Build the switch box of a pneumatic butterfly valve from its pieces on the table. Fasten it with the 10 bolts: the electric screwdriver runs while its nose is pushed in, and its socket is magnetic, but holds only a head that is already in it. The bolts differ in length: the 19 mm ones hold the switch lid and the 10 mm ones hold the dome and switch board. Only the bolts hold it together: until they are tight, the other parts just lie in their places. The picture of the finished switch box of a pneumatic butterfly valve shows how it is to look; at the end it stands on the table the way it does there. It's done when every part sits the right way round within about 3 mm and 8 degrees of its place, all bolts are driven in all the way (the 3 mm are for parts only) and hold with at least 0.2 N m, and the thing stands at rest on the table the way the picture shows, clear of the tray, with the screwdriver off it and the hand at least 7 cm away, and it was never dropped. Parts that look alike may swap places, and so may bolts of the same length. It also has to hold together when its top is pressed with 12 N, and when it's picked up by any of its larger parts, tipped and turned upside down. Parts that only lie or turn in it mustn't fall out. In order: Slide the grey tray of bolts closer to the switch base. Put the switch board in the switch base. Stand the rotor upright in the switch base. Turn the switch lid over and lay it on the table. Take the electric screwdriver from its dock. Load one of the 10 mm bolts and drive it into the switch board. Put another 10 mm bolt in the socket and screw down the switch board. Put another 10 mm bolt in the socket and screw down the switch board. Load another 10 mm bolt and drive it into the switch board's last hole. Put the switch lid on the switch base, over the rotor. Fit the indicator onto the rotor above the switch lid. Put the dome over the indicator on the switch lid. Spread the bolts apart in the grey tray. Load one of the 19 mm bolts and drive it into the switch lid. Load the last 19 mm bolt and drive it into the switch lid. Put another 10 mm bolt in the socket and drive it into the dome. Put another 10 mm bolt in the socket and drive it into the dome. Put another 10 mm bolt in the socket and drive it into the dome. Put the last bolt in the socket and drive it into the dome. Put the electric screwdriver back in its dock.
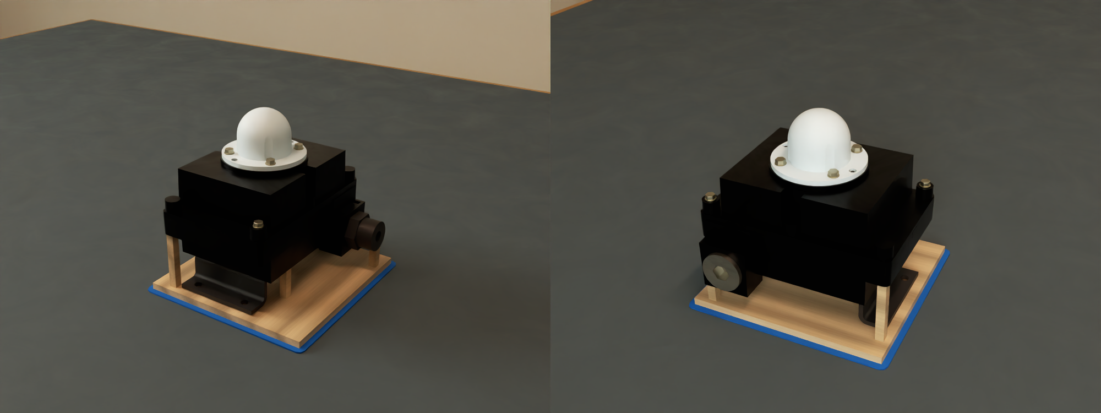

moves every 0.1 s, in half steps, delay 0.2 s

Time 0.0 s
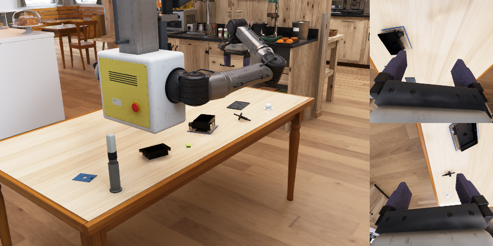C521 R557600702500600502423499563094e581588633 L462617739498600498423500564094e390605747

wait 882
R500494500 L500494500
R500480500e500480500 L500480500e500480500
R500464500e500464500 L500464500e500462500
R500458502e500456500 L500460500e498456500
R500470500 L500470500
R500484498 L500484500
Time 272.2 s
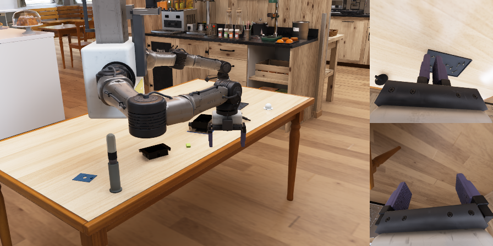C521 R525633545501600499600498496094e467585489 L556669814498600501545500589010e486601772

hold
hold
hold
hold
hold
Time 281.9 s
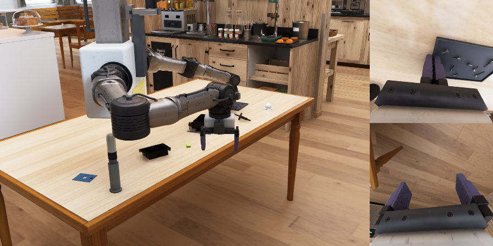C521 R520633540501600499600498491094e459585487 L564686806499600502551499586003e497611764

L449500474
L441500472
L437502470
L437502472
L435504470
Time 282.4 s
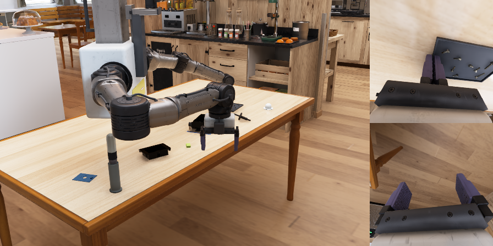C521 R520633540501600499600499491094e459585487 L553686800499600502551499586003e480603776

L433502466
L431502464
L429500464
L431500468
L433502470
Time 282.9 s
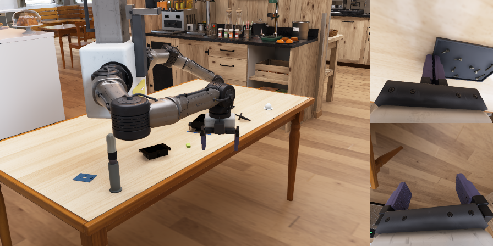C521 R520633541501600499600498491094e459585487 L541686794500600502551498586002e469597781

L437500470
L437502468
L437502468
L435502468
L433502466
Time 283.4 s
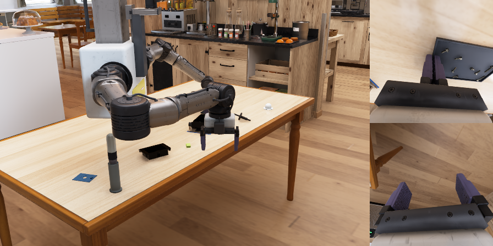C521 R520633540501600499600499491094e459585487 L524686786499600502551499586003e457588784

L433502466
L433502464e466478503
L433502464
L433500464
L433500466
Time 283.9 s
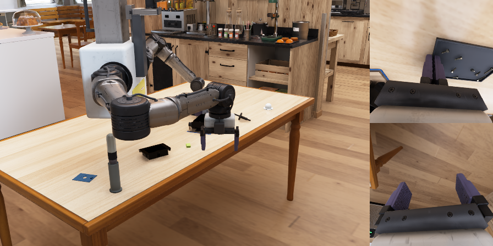C521 R520633541501600499600498491094e459586487 L510686779500600502551498586002e449582785

L435502466
L437502468
L435498468e472482499
L431498466
L431496466
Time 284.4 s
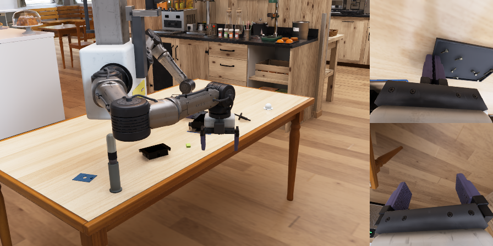C521 R520632541501600499600498491094e459586487 L498686772500600503552498586003e445577785

L435498470
L437498468
L435502462
L443508466
L453506476
